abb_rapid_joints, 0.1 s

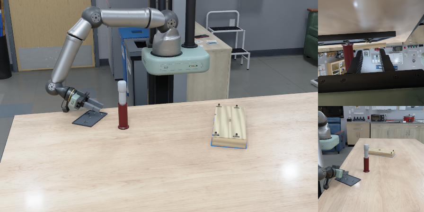R joints 76 76 9 73 31 89 25, 320 -369 37, 35 86 -37, -92 38 0, 36. Torso joints 564. Base. Camera 2040 -420 771, -90 17 -39, 19 98 0
MoveAbsJ [75.6,76.3,8.7,73.2,31.5,88.7,24.7], vmax, fine, tool0;
g_MoveTo 36.0;
Set_torso [564.0];
Set_base [0.0,0.0,0.0];

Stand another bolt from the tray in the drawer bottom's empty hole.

MoveAbsJ [75.1,77.1,8.7,72.1,30.8,89.3,24.6], vmax, fine, tool0;
g_MoveTo 12.0;
